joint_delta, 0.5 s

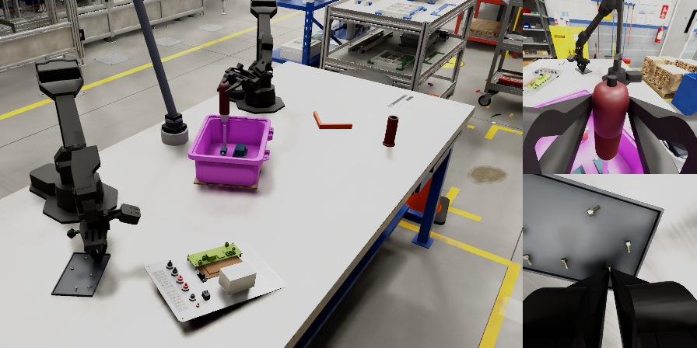R joints -31 2 131 1 46 -82, 312 -617 15, 2 0 -100, -77 64 -1, 2. L joints 53 -2 121 98 46 63, 209 26 235, -18 -95 -25, -98 19 -1, 35. Camera 1162 -1195 852, -47 72 -52, 83 56 3

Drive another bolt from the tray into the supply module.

R500500500500500500498 L502502502503498498490
